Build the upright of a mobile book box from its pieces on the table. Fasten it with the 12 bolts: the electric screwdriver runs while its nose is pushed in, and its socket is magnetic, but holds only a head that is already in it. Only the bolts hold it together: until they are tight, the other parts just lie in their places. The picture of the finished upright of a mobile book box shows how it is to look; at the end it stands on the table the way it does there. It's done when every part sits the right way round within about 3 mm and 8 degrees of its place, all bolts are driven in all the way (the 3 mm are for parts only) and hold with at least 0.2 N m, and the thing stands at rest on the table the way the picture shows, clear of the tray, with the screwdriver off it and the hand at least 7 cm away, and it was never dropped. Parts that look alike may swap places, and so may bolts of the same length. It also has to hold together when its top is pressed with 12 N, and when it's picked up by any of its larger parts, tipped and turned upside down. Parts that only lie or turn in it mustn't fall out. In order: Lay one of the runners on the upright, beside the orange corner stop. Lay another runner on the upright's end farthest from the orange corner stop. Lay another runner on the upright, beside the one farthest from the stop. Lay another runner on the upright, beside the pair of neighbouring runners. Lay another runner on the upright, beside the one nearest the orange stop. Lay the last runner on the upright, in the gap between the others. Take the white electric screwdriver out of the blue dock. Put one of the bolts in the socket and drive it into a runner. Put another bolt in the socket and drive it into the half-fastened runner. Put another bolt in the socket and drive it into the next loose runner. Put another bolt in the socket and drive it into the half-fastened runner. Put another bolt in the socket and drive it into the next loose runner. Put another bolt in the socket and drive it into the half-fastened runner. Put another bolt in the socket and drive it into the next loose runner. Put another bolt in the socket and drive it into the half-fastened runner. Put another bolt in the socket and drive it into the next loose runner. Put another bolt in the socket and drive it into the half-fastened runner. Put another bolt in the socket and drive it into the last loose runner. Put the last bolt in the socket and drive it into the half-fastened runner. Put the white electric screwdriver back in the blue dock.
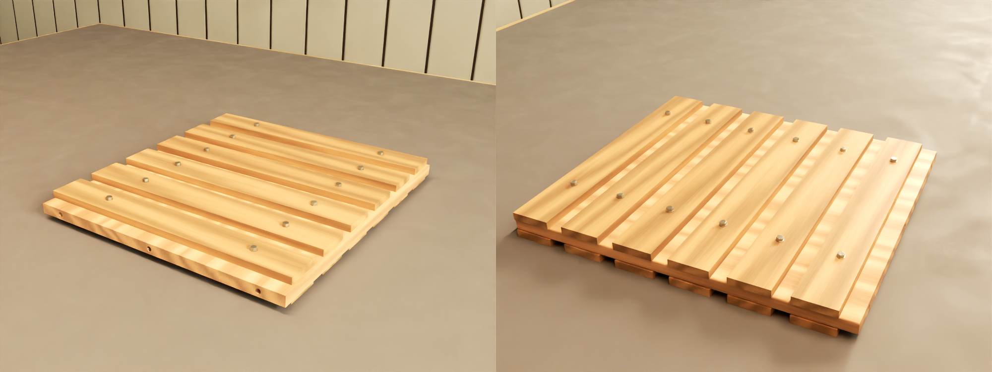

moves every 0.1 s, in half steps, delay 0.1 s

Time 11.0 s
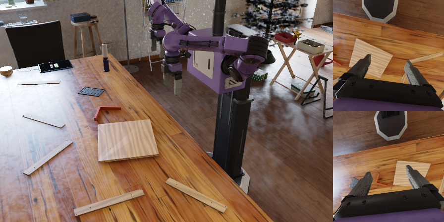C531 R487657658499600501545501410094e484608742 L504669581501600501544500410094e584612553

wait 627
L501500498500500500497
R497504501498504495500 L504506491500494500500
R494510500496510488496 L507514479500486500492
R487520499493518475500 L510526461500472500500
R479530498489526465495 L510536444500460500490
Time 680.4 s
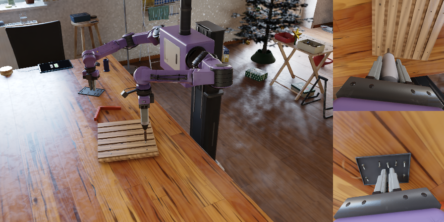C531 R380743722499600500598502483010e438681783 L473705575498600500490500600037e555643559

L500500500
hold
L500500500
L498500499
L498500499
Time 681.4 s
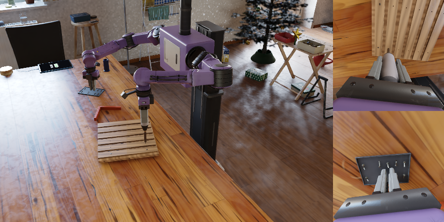C531 R380743722499600500598502483010e438681783 L473707575498600500490500600037e555643559

L500510500
L500506500
L500506500
L500496500
hold
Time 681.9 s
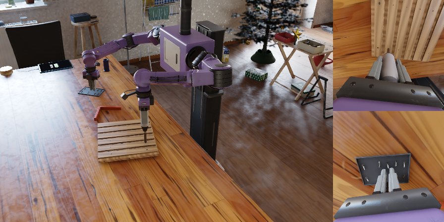C531 R380743722498600500598502483010e438681783 L473707575498600500490500600037e555643559

hold
hold
L500498500
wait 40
R503504503500502500500 L500502500
R504508506500504500500 L499504502
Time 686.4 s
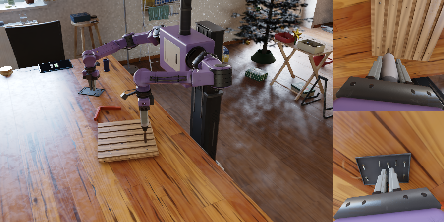C531 R380743722498600500598502483010e438681783 L473707575498600500490500600037e555643559

R505512509500506500500 L499508502
R503514508500506500500 L500510500
R500514504 L500510500
R499512502 L501510498
R498510499
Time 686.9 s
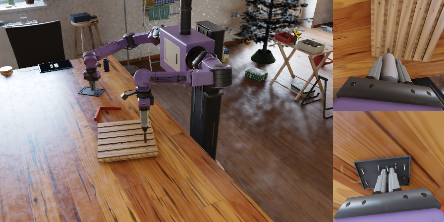C531 R380746723498600500598502479010e439681784 L473708575498600499490501600037e554643559

R500510500
L500508500
hold
hold
L500508500
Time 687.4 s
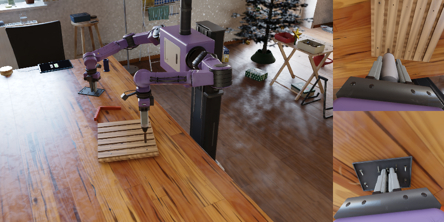C531 R380747724498600500598502479010e439682784 L473708575498600499490501600037e554643559

R498502499500500500490
hold
R498502499 L498508499
hold
hold
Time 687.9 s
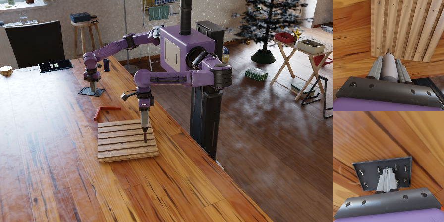C531 R381747724498600500598502479002e439682784 L473708575498600499490501600037e554643559

hold
hold
L501506498
R498500499
R498494499
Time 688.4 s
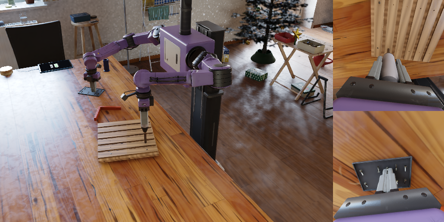C531 R381747724498600500598502479002e439682784 L473709575498600499490500600037e554643559

R499488497 L500508500
R501482498
R501484498
hold
L498508499
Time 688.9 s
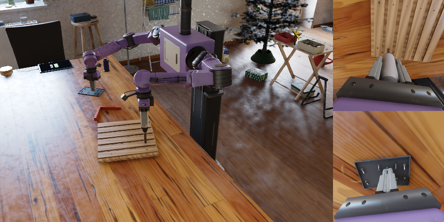C531 R381744723498600500598502479002e439680784 L473709575498600499490501600037e554643559

hold
L498508499
L500508500
hold
hold
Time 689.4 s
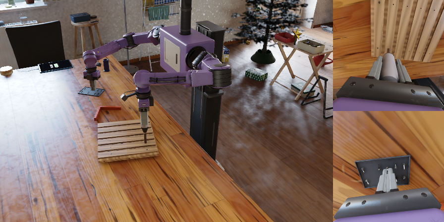C531 R381744723498600500598502479002e439680784 L473709575499600499490501600037e554643559

hold
L501508498
hold
hold
hold
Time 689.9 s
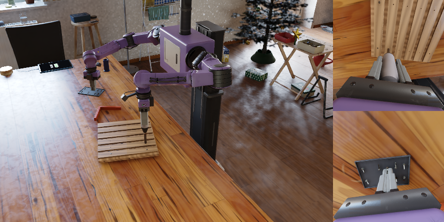C531 R381744723498600500598502479002e439680784 L473709575498600499490500600037e554643559

hold
hold
L502508501
hold
hold
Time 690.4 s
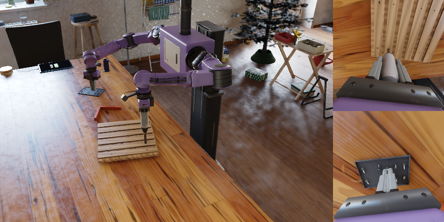C531 R381744723498600500598502479002e439680784 L473709575498600499490501599037e554643559

hold
hold
hold
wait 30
R501492498 L500500500
R503476499500498500500 L502486501
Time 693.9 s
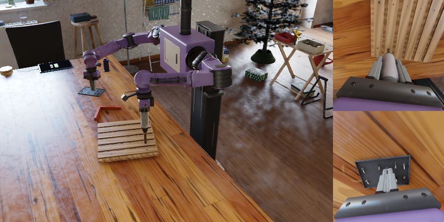C531 R381744723498600500598502479002e439680784 L473709575498600499490501600037e555643559

R506462490498488504500 L497464507
R513456473496474509500 L487442516504504500500
R522464453491456516500 L463434532507512499500
R528482438488440523500 L435452553510520498500
R531498431486432524500 L411474569512528496500
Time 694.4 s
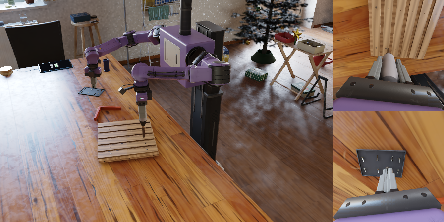C531 R385736715488599494599512507002e440678786 L466699581500600504498496600037e549637560

R531504424485428526500 L402488580514530497500
R531502420484428528500e509514504 L403488583516532498500
R495498517502516494500 L522502483497494501500
R483498545
R483494547509542484500
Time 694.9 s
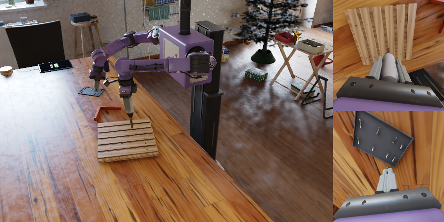C531 R385737711485598488596517520002e441678787 L459699586501600506504494600037e540633562

hold
hold
L494496504
hold
hold
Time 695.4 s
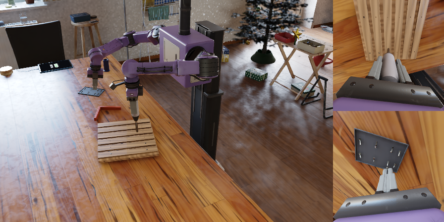C531 R385737712486599491597515516002e440678787 L461699585501600505502495600037e541634562

hold
hold
R499502502
hold
hold
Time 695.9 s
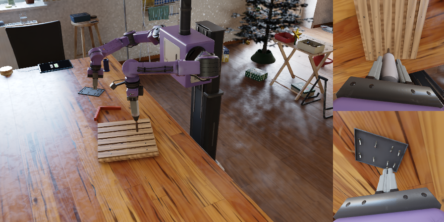C531 R386737712486599491597515516002e440678787 L461699585501600506502494600037e541634562

hold
hold
hold
hold
hold
hold
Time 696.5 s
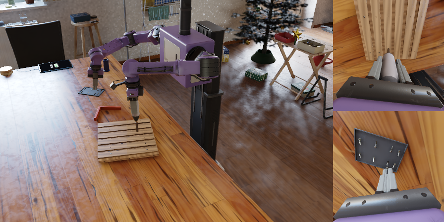C531 R386737712486599491597515516002e440678787 L461699584501600506502494600037e541634562

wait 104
R501500498499498502500 L497496503
R506500492498490506500 L486494512503504499500
R510500480498480510500 L472492525504508500500
R515500463496466516500 L454490542507516499500
R520500448493454521500 L438488554510520498500
R526500433493442527500 L421484565512526496500
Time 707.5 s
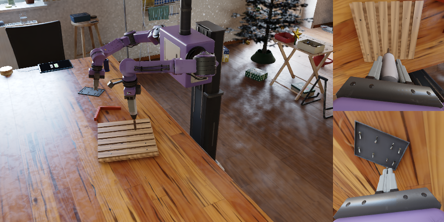C531 R388737707481597487593522529002e441679787 L456698589502600509508491599037e532631564

R529500425491434531500 L410482571514528497500
R532500422492430534500 L403482577514530497500
R535500421494430536500 L402484580516532498500
R537500422495432537500 L403486583516532498500
R537498422496434540500 L403486583516530498500
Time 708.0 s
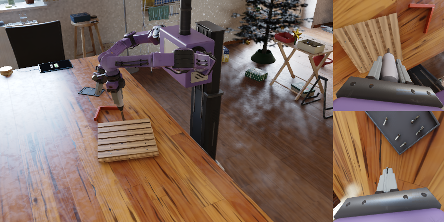C531 R394737691469590470560543567002e440681786 L436695605509598518529480594037e509630574

R537496422498436542500 L401484582516530498500
R537496422500438546500 L404484579514530497500
R534496423502440548500e496526479 L414488572513528499500
R533496425503442551500 L427488561512524498500
R533494425504442554500 L446488547509518499500
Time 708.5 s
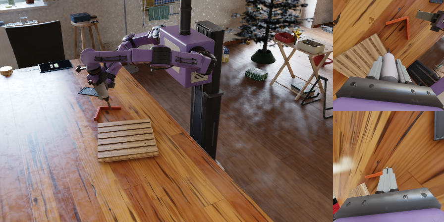C531 R403736672458577451500554584002e439685781 L414692623517595527549469581037e487635594

R533492425505444556500 L463488532506512500500
R534492423507448557500 L480492518504506502500
R537494422508450558500
R537494420510454560500
R539494421509456562500e494536452
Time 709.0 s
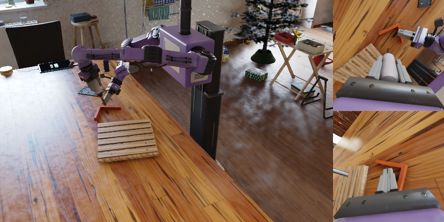C531 R409735657452562438451539578002e437691773 L409691627518594528554466577037e482638602

R540494426509458562500
R537492433508462558500 L502496501
R528484442507468546500
R519476454505476535500
R508470466502486520500
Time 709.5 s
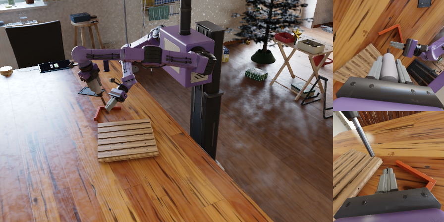C531 R417733642449545427420507560002e435696764 L409691627518594528554466577037e482638602

R500470478
R498480490501498503500
hold
hold
hold
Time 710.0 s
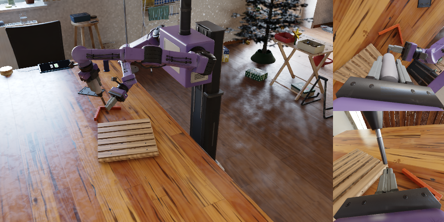C531 R417729638449543425417501556002e434695762 L409691627518594528554466577037e482638602

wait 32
R500496500
R497492497497500501500
R495488496
R496486494
R496484494
R498486495
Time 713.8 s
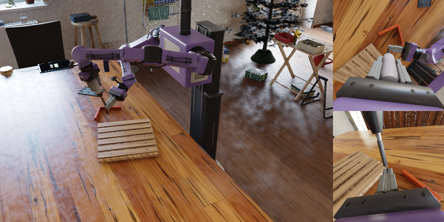C531 R416727638449542425417501556002e433694761 L409691627518594528554466577037e482638602

R500486496
R499484497
R497482497e501502498
R497482497
R497484497
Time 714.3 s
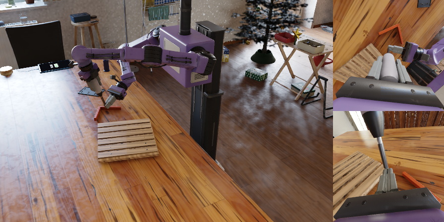C531 R416725637449543425417501556002e433693761 L409690627518594528554467577037e482637602

hold
R499488497
R502490496
hold
R499492497
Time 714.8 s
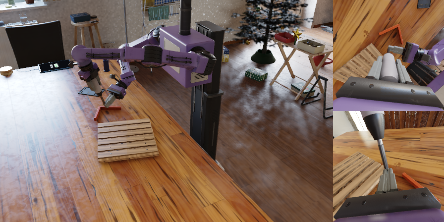C531 R416724637449543425418501557002e432693760 L409690627517594528554467577037e482637602

R496492498
hold
R498494499
R502500501
R501502503
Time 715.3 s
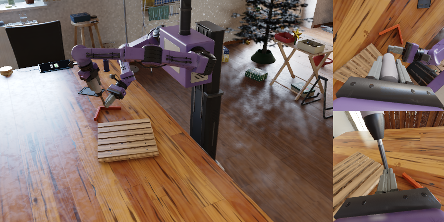C531 R415724637449543425418501557002e433693761 L409690627517594528554467578037e482637602

R501502503
R499500502
hold
hold
hold
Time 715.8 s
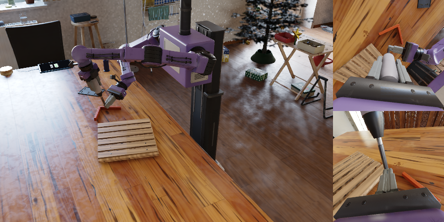C531 R415725637449542425417501556001e433694761 L409690627518594528554467577037e482637602

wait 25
R500500500
R502504501
R501508503
R505512504
R505514504
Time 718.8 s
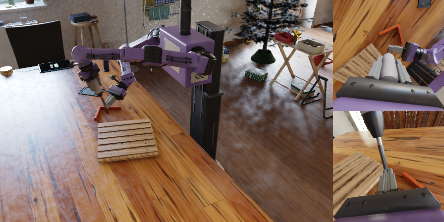C531 R415726637449542425417501556001e433694762 L409691627518594528554467577037e482638602

R507516505
R505512504
R503506503
hold
hold
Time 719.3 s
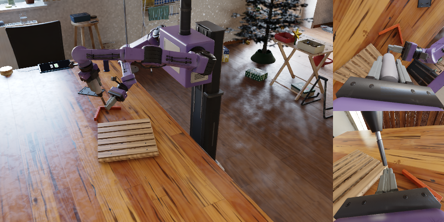C531 R416729638449542425417501556001e434695762 L409691627518594528554466577037e482638602

hold
hold
hold
hold
hold
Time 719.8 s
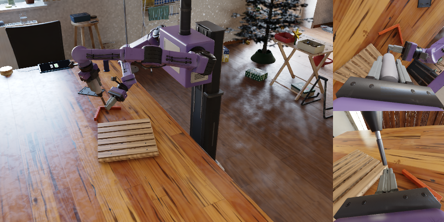C531 R416729638449542425417501556002e434695762 L409691627518594528554466577037e482638602

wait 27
R500496500497500501500
R500494500497500503500
R501494498497500503500
R502496496497500503500
R502492496497500503500
R502490496497500503500
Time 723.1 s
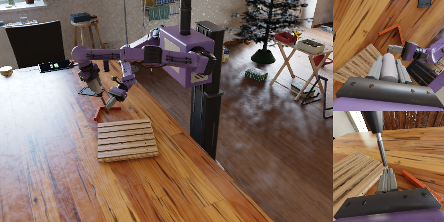C531 R416728638448539424417501556002e434696762 L409691627518594528554466577037e482638602

R502488496
R500488496
R499486497
R498486499
R499484497
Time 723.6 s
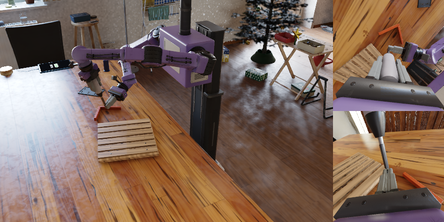C531 R416726637448538424417501556002e434695762 L409691627518594528554466577037e482637602

R497482497
hold
R499488497497500501500
R502492496
hold
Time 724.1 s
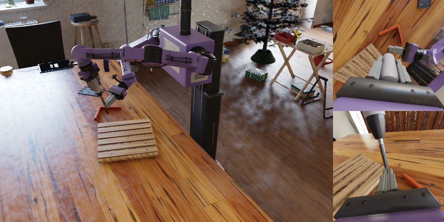C531 R416724637448539424418501557001e433694761 L409690627517594528554467577037e482637602

R499494497
hold
hold
R499494502
R499500502
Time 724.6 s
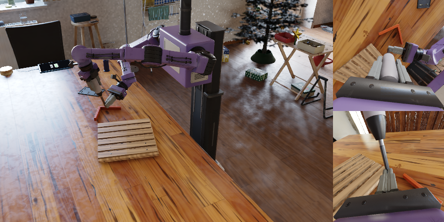C531 R416724636448539424418501557002e433695761 L409690627518594529554466577037e482637602

R501504503
R501506503
R500506504
hold
hold
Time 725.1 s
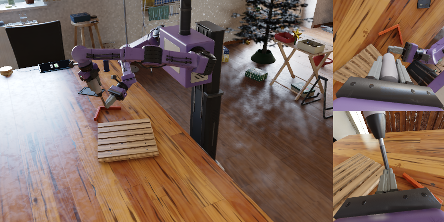C531 R416725637448538423417501556001e434695762 L409691627517594529554466577037e482638602

hold
hold
hold
hold
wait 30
R500500500500502500515
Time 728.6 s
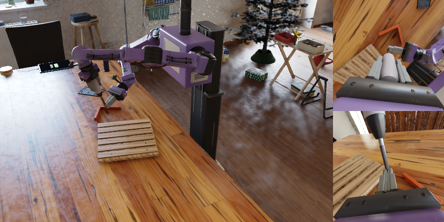C531 R416725637448538423417501556001e434695762 L409691627517594529554466577037e482638601

R500500500500502500508
hold
R502500501
R504500500
R510498508 L498488495
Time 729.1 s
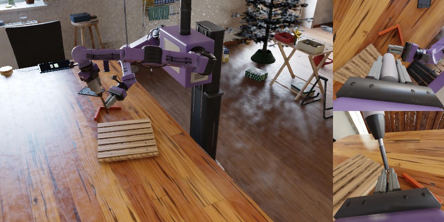C531 R416726637448538424418501557009e434695762 L409691627518594529554466577037e482638602

R513494521499500497500 L495476487498498499500
R510494539496506488500 L501476466496492500500
R504496554492516473500 L514484445490482502500
R492502560490524457500 L529498419488474504500
R480506559488532445500 L540506400485466505500
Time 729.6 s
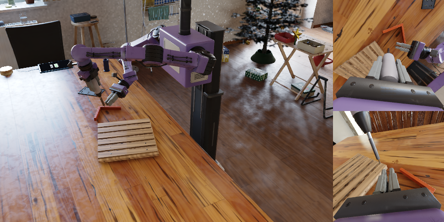C531 R417725647448544427426518564009e436693769 L411689617514596524545472585037e486635597

R472508558486534440500 L547510392483464504500
R467510558485536437500e515484543 L548512394483462504500
R468510560483538437500 L546512396483462504500
R468512562485540437500 L544514395481460503500
R466510560486542440500 L545516391481460503500
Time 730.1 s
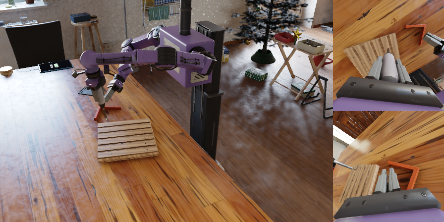C531 R410727660453559435464554576009e439689778 L421692593504599514519486597037e500631580

R465510559488544441500 L546516389481462505500
R467510558489546443500 L546514394482464506500
R470510557489548443500 L543512401483466504500
R469510559491548444500 L535516421488472502500
R466508560493550445500 L523522440490480502500
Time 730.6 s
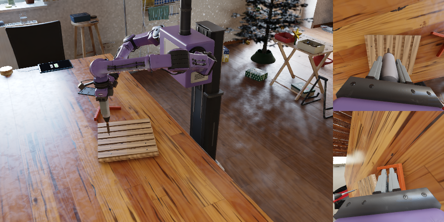C531 R402729672461573445518565574009e441684784 L430696572499600502494497600037e513631571

R466508560494552448500 L513528464493488501500
R466508560495554450500 L507530479496494500500
R468510560497556451500 L503520493
R469508563498558452500e505494509
R469508563500560454500
